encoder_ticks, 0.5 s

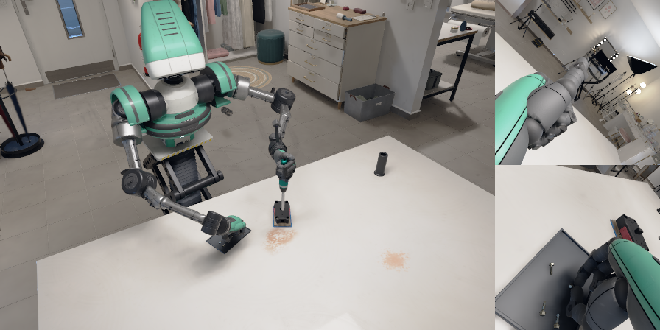R joints 59 19 -46 56 86 -89 -89, 534 -83 771, -3 7 -100, -36 93 8, 0, tips 18 39 106, 19 53 107, 7 44 67, -10 42 59, -22 41 54. L joints 65 54 -71 108 150 18 8, 609 57 1044, 34 -94 -1, -94 -34 -4, 0, tips 66 -94 80, 22 -38 68, 5 -36 69, -11 -31 65, -27 -38 71. Torso joints 230. Base. Camera 1316 -553 1738, -67 47 -58, 60 80 -4
2715,2266,1523,2689,3030,1040,1030,0,18,39,106,19,53,107,7,44,67,-10,42,59,-22,41,54,2790,2667,1242,3279,3752,2252,2138,0,66,-94,80,22,-38,68,5,-36,69,-11,-31,65,-27,-38,71,230,0,0,2048

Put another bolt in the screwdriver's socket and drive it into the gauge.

2715,2268,1524,2696,3031,1038,1036,0,18,42,105,19,50,107,7,44,68,-10,42,60,-21,41,55,2797,2669,1235,3281,3759,2254,2133,0,64,-95,80,22,-39,64,5,-38,64,-12,-34,60,-27,-38,69,230,0,0,2048
